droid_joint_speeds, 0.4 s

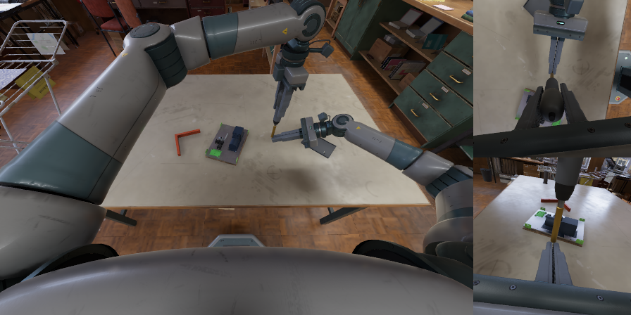R joints 44 55 -61 95 -51 48 -80, 588 -178 90, 11 90 -42, 99 -11 2, 2. L joints 94 -6 -84 74 -88 96 0, 588 -163 255, 1 0 -100, -99 -17 -1, 34. Torso joints 689. Base. Head -1 56. Camera 127 -3 641, 55 0 -84, -1 -100 0

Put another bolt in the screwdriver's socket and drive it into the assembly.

[0.00, 0.00, 0.00, 0.00, 0.00, 0.00, 0.00, 1.00, 0.00, 0.00, 0.00, 0.01, 0.00, -0.01, -0.10, 0.81, 0.000, 0.000, 0.000, 0.000, 0.00, 0.00]
